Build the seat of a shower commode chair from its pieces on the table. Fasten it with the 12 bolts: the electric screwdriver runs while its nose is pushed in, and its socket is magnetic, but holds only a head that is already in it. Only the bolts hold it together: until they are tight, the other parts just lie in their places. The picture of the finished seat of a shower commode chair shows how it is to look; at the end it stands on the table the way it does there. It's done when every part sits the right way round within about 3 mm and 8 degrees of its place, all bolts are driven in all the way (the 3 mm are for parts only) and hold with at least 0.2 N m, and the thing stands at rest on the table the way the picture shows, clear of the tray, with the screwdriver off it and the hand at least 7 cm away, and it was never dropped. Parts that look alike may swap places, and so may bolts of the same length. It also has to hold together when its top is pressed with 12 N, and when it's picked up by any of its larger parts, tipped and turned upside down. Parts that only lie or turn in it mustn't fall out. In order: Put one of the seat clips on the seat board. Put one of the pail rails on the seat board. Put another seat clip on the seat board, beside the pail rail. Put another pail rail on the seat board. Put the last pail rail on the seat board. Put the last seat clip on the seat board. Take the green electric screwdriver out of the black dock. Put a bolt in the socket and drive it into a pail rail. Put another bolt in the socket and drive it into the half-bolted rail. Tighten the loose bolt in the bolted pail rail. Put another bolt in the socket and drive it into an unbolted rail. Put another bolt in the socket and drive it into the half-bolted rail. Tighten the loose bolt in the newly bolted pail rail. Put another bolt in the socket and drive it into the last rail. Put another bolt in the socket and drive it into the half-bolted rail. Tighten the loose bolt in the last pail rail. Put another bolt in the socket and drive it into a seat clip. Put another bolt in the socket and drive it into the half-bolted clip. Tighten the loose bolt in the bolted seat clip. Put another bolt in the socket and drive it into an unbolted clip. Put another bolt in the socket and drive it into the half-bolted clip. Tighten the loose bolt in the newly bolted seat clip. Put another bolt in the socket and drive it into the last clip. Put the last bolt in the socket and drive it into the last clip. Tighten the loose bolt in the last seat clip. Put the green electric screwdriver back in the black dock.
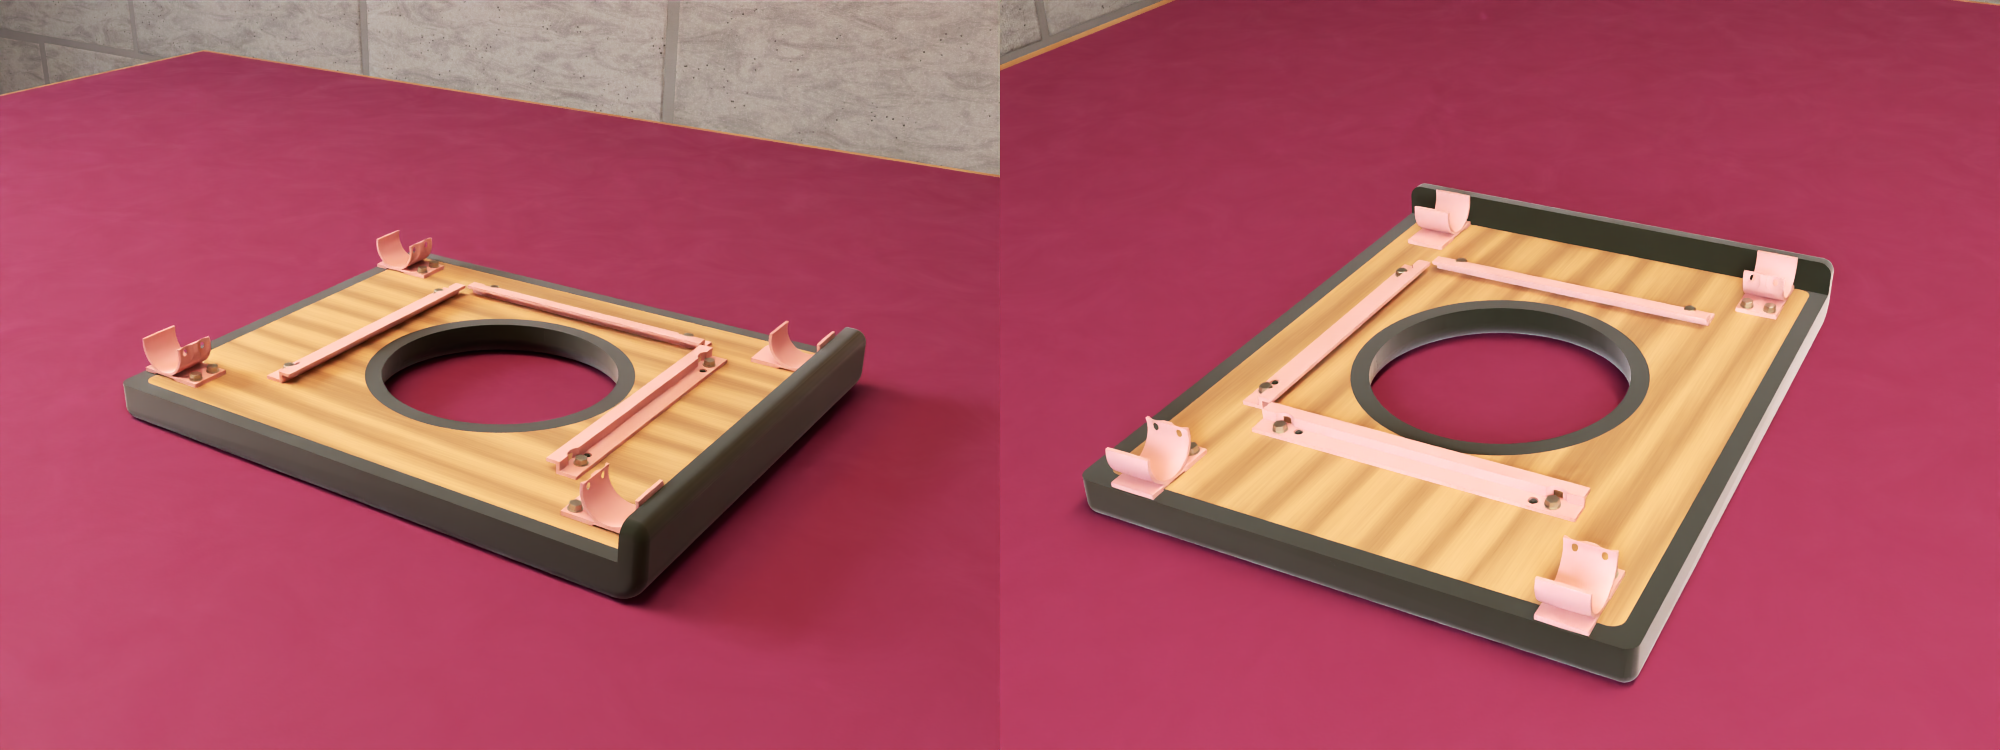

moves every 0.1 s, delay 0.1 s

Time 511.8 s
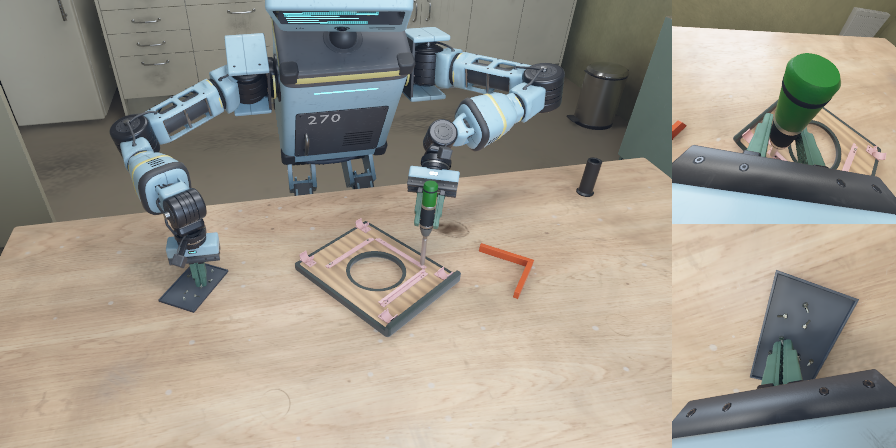C537 R418717482500600500401500485002e374655546 L548680488479557420403500525031e626633567

hold
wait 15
L501500501
hold
L500501501
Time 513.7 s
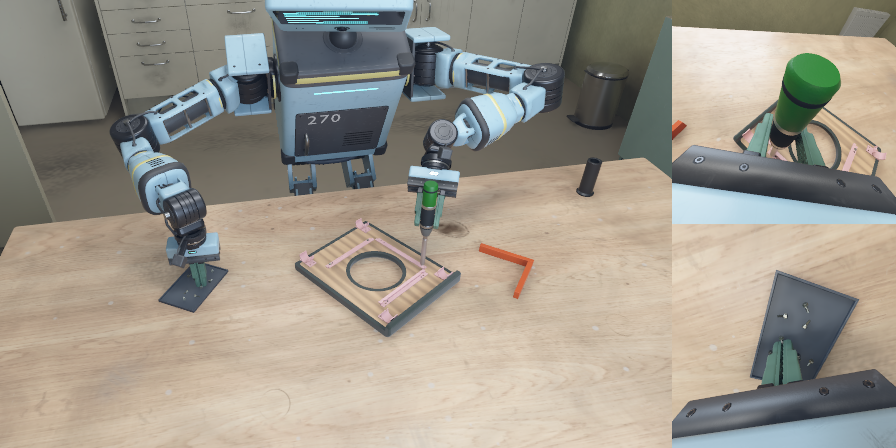C537 R418717482500600500401500485002e374655546 L548680488479557420403500525031e626633567

L500501501
hold
hold
L500502500
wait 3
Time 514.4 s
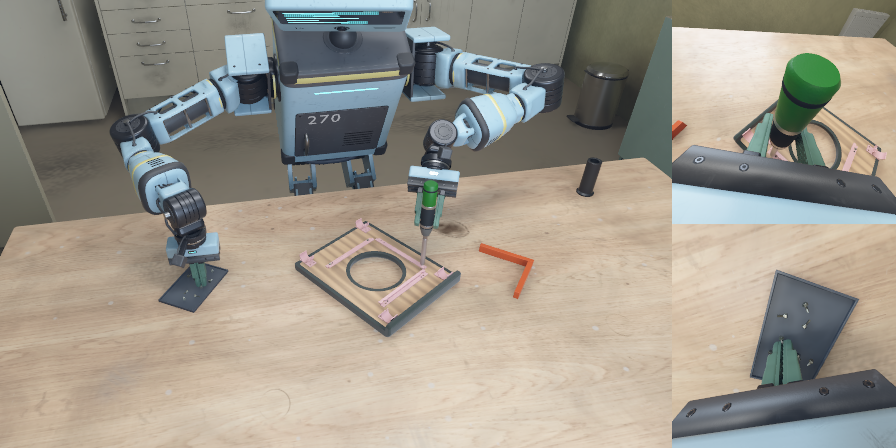C537 R418717483500600500401500485002e374655546 L548680488479556420403500525031e626633567

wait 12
L499501500
L498501499
L497501499
hold
L499500499
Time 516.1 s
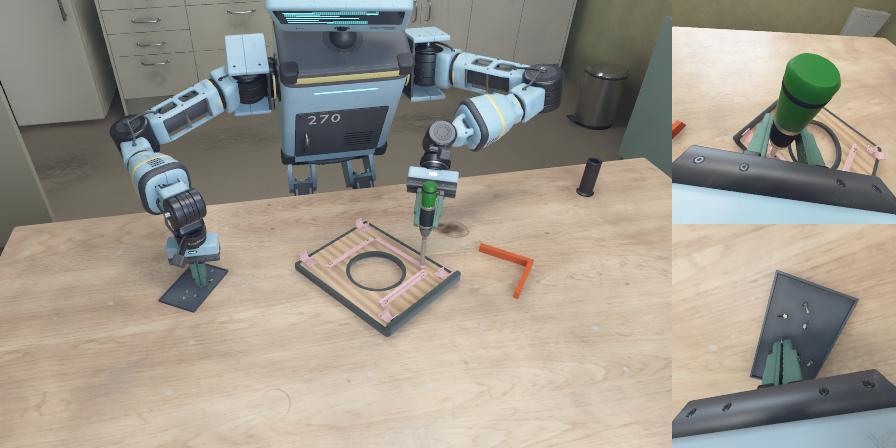C537 R418717483500600500401500485002e374655546 L547680488480557420403501525031e625633566

L500500499
L501500500
hold
L501500500
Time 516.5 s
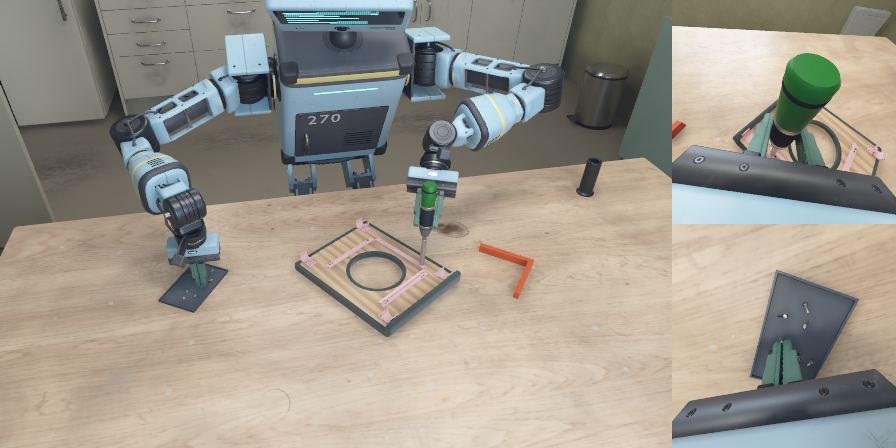C537 R418717483500600500401500485002e374655546 L547680488479557420403500525031e626633567

hold
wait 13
L500500501
L500500502
L500500502
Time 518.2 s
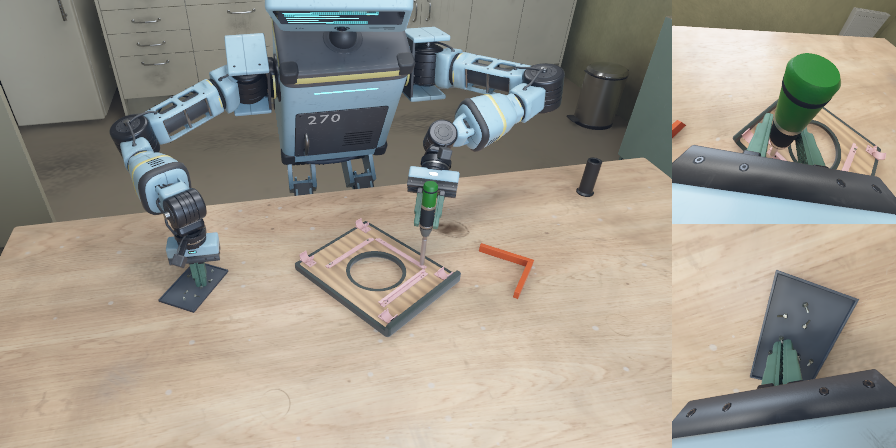C537 R418717483500600500401500485002e374655546 L547680488479556420403500525031e626634567

hold
hold
hold
L500499499
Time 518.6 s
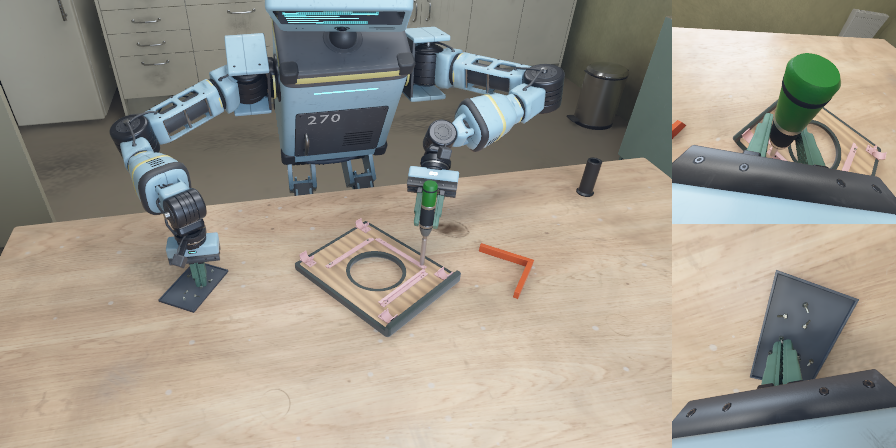C537 R418717482500600500401500485002e374655546 L547680488479556420403500525031e626634567

hold
hold
L500499500
hold
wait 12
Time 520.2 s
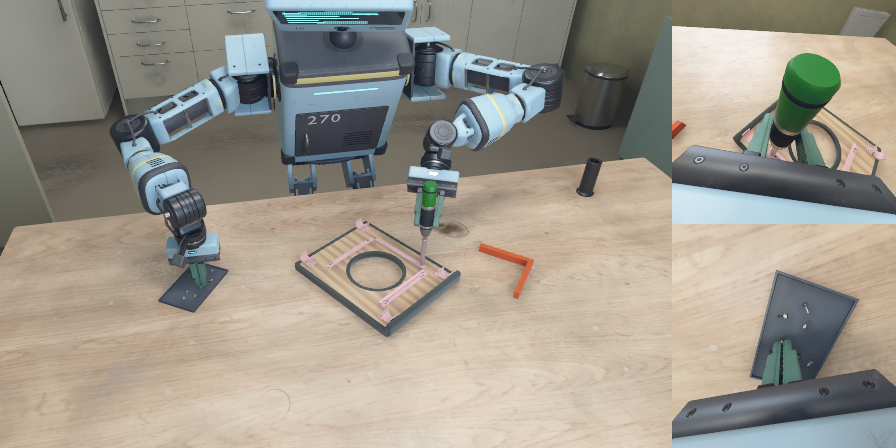C537 R418717483500600500401500485002e374655546 L547680488479557420403500525031e626633567

hold
L500500500
L500501501
hold
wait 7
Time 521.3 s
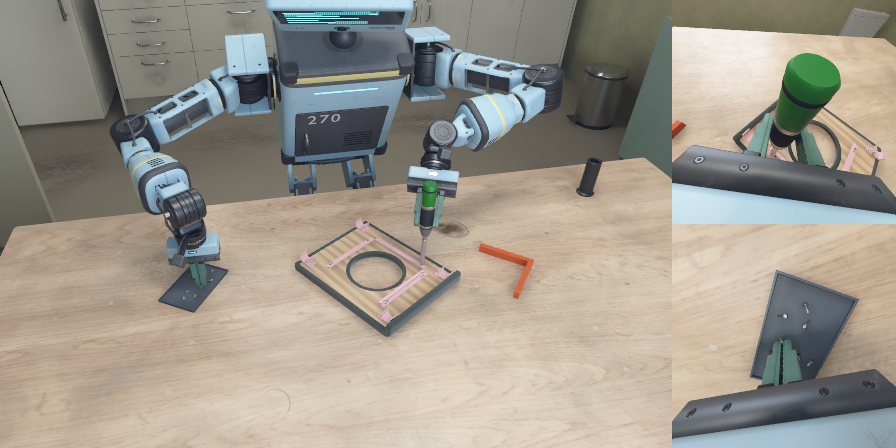C537 R418717483500600500401500485002e374655546 L547680488479556420403500525031e626634567

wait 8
L501500500
L500499501
hold
hold
L500500501
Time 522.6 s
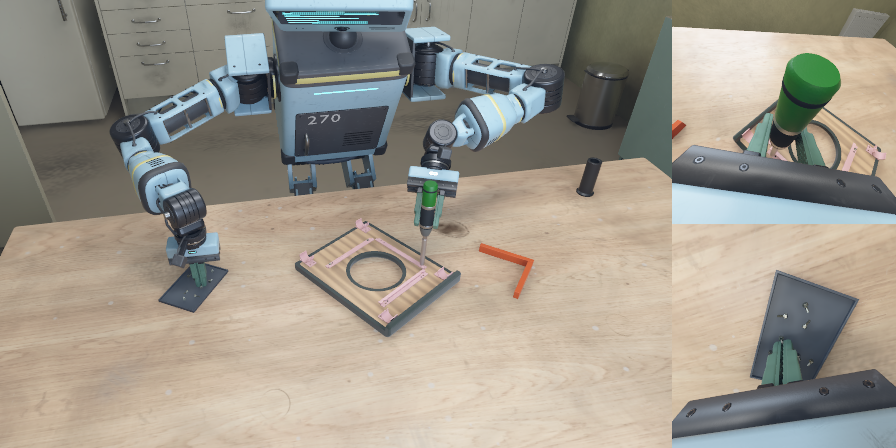C537 R418717482500600500401500485002e374655546 L547680488479556420403500525031e626634567

hold
L500501501
hold
hold
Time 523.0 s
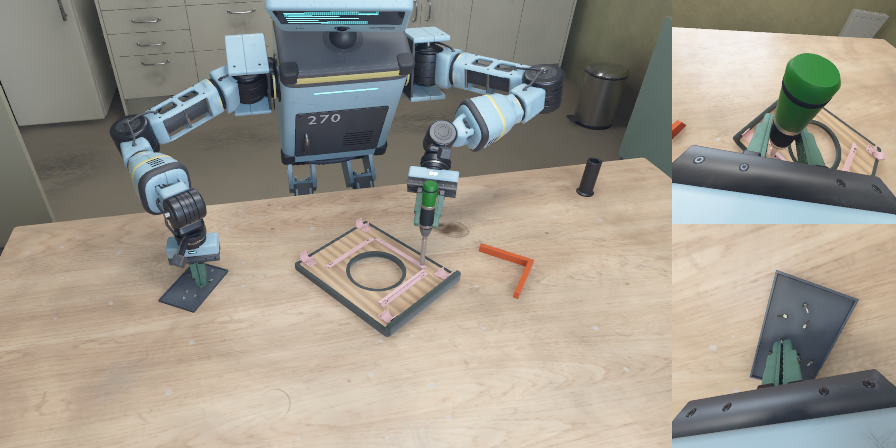C537 R418717483500600500401500485002e374654546 L547680488479556420403500525031e626634567

hold
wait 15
R500498500 L500502500
R500494500 L500502499
R501487500
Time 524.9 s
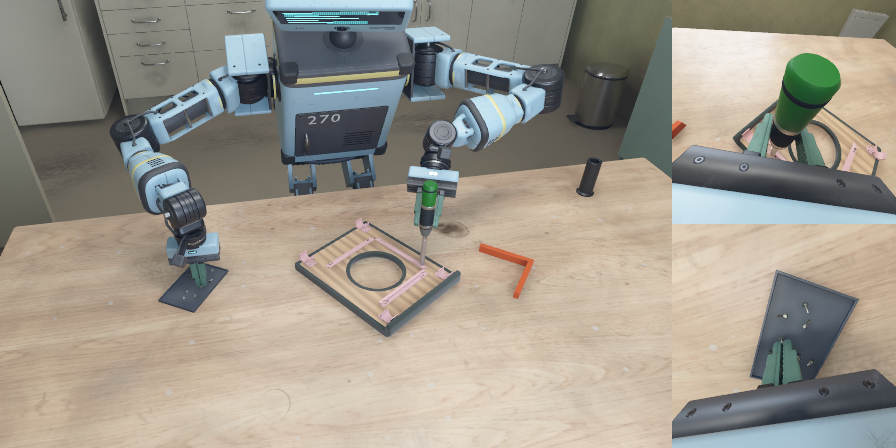C537 R418716483500600500401500485002e374654546 L547680488479556420403500525031e626634567

R502479500500502499500 L500503499
R504475501500506499500 L501504500
R509480502501515498500 L501506500
R515487502501524496500 L500506499
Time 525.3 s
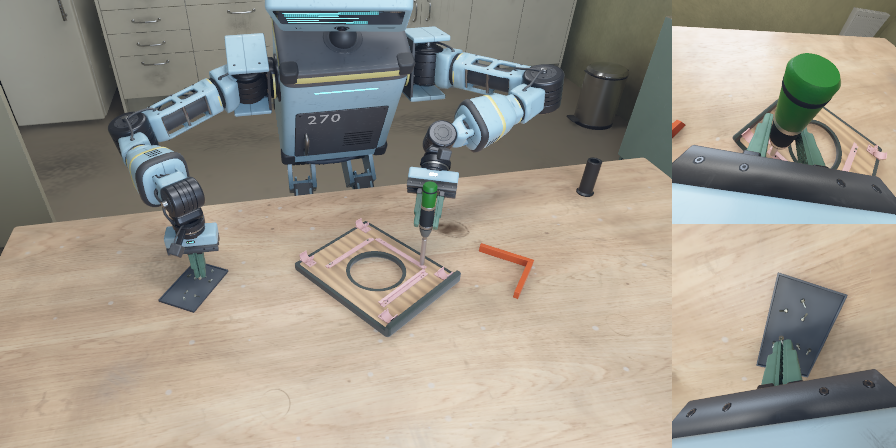C537 R420707483502600500400502496002e374652546 L547681488479556420403500525031e626634567

R521495502502531495500
R524499502503535494500
R525501502504536494500e504502495 L500505499
R523500502505537494500
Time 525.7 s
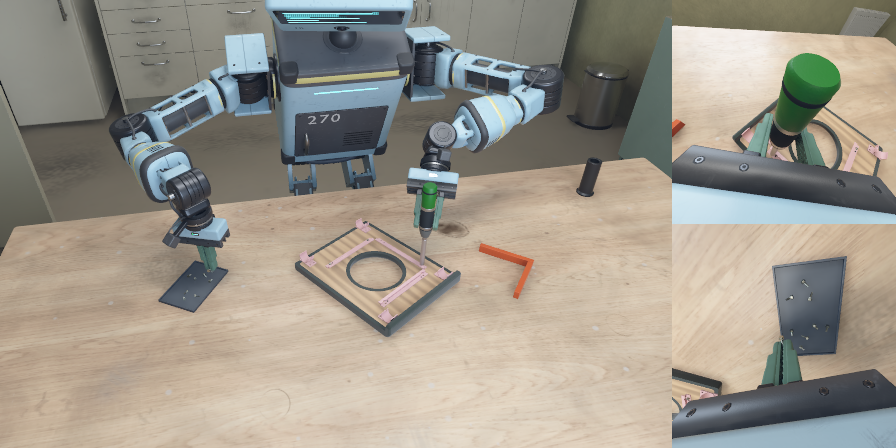C537 R428705484509600501408509538002e376653544 L547681488479556420403500525031e626634567

R523499502506537494500
R524499502506536494500
R523500503507536495500 L500505499
R522499503508536495500
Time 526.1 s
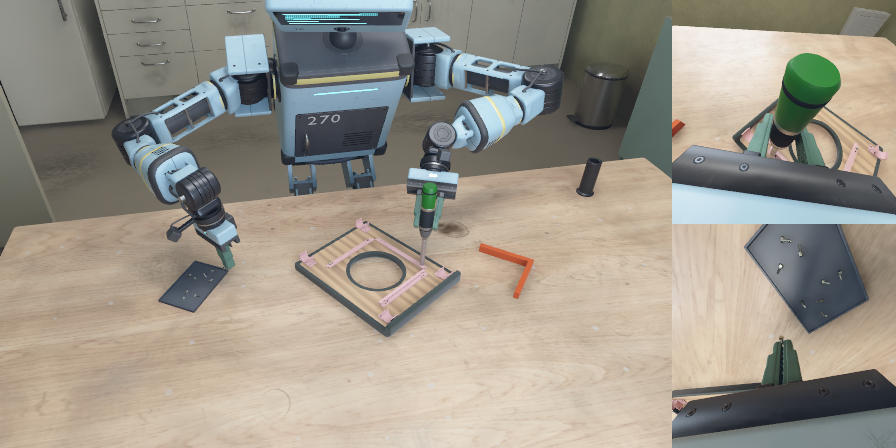C537 R438705486519598502442510581002e378655542 L547681488479556420403500525031e626635566

R523499502509536494500 L500505499
R524499502510536494500e505502496
R524498502510536495500
R524498502511536495500 L500503500
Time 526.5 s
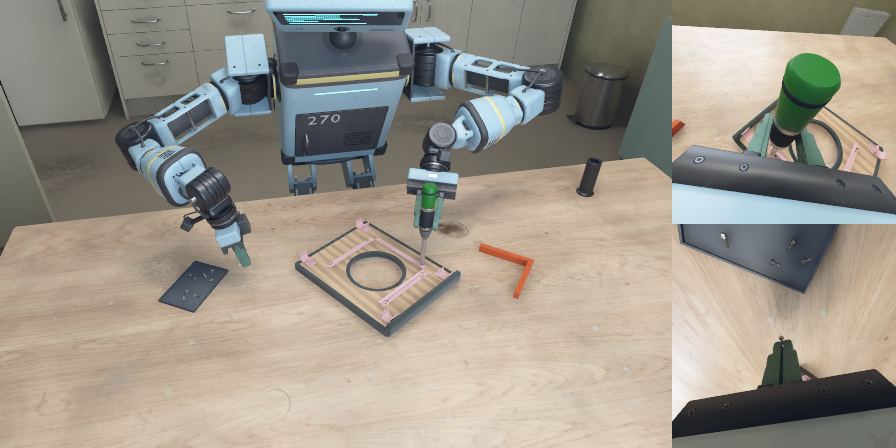C537 R448704487528596502493500600002e380656541 L547681488479556420403501525031e626635566

R524500503512535495500 L500500500
R522500502513535495500 L500497500
R522499502514535495500
R522499503515534495500
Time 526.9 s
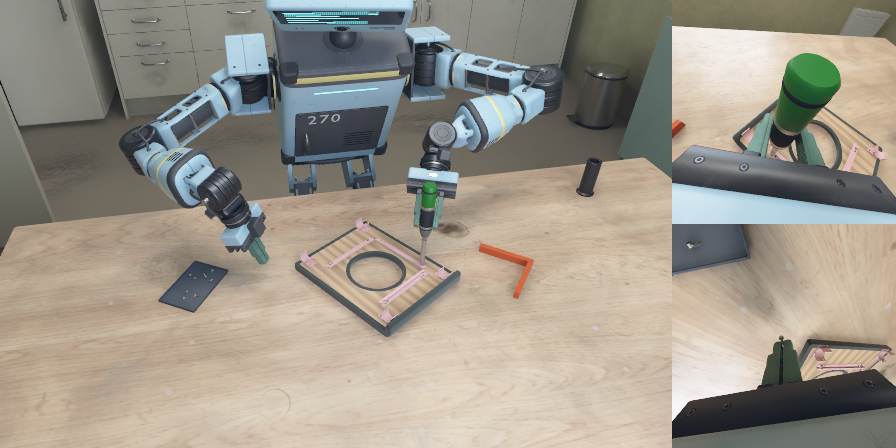C537 R458704488536593503543481588002e383659539 L547680488479556420403500525031e626634567

R523498503515534495500e506502495
R524498502516534495500
R524497502517533495500
R524498502517533495500
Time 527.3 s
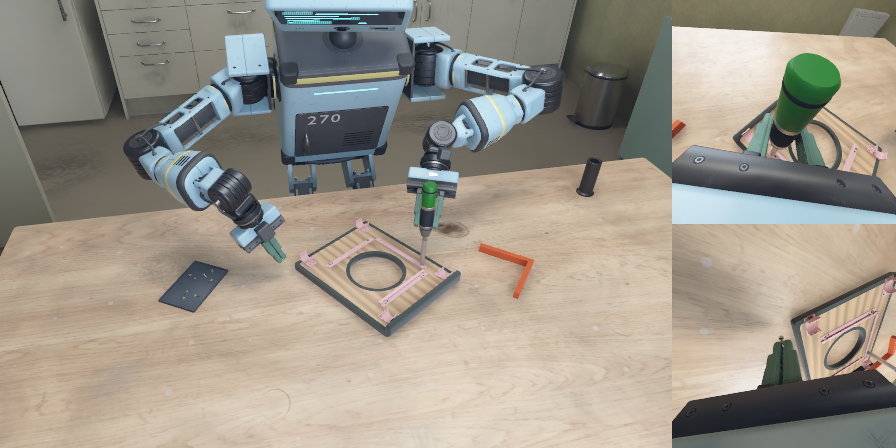C537 R468703489545589504577459550002e386661537 L547680488479556420403500525031e626634567

R524499503518532495500
R523499504519532495500
R523499503520532496500
R523498502521531496500e508503495
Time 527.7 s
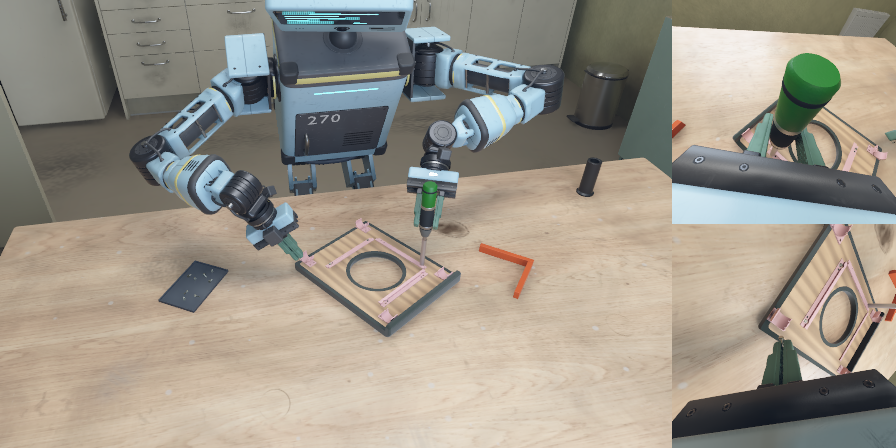C537 R478702491553585505585447497002e389664535 L547680488479556420403500525031e626634567

R524498502521530495500
R523498503521530496500
R522500504523530496500
R521499503524529496500
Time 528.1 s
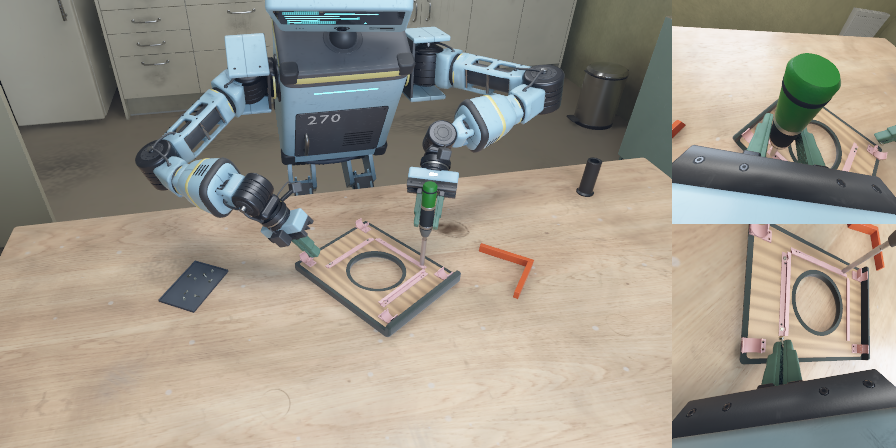C537 R489702492560580506568452445002e393666533 L547680488479556420403500525031e626634567

R521498503524528496500
R522498503524528496500
R523499503524527496500
R523502503523525496500e510505496
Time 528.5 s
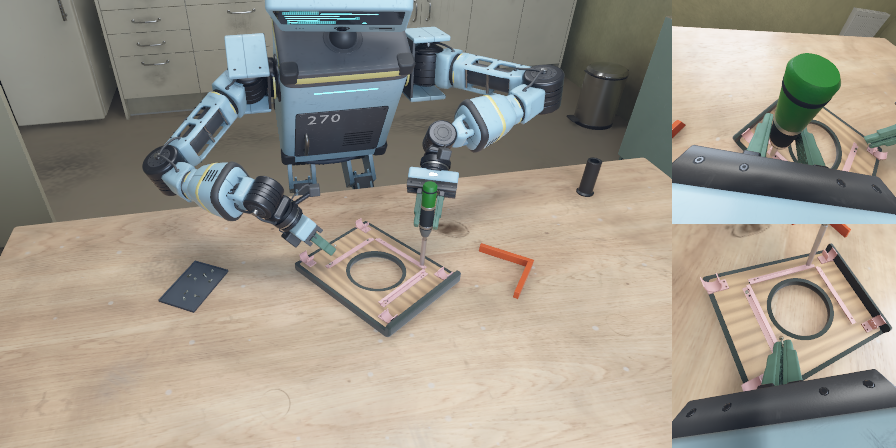C537 R499701493568573507530480407002e398670532 L547680488479556420403500525031e626634567

R519507502518519497500
R514513501512512498500
R510517500506506499500
R507517500
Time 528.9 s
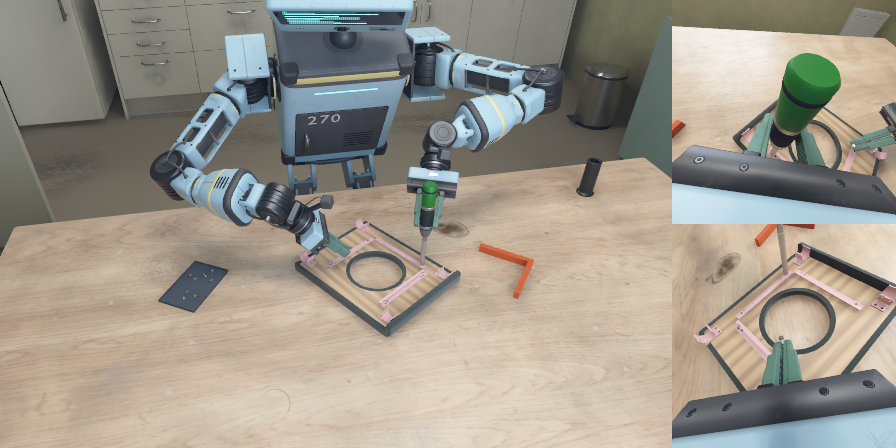C537 R506706494572569507510499401002e401673531 L547680488479556420403500525031e626634567

R504512500
R502508500500500500500
R501507500
R500506500
